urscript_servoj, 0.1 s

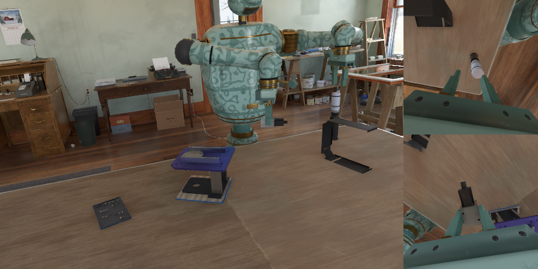R joints 102 24 -103 91 122 -94 36, 504 -98 211, 1 0 -100, 85 -53 1, 35. L joints 87 76 -72 131 134 -120 6, 358 320 273, 0 -1 -100, -100 0 0, 46. Torso joints 332. Base. Camera 1406 -572 537, -91 22 -34, 27 96 -9
servoj([1.7880, 0.4238, -1.8011, 1.5926, 2.1375, -1.6458, 0.6364]) # right
rq_move(174) # right
servoj([1.5151, 1.3195, -1.2601, 2.2812, 2.3452, -2.1031, 0.1096]) # left
rq_move(148) # left
set_torso([0.332])
set_base([0.000, 0.000, 0.0000])

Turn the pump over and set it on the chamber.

servoj([1.7877, 0.4327, -1.7993, 1.5982, 2.1367, -1.6442, 0.6323]) # right
rq_move(198) # right
servoj([1.5203, 1.3112, -1.2624, 2.2844, 2.3497, -2.1094, 0.1247]) # left
set_base([0.000, -0.007, 0.0001])
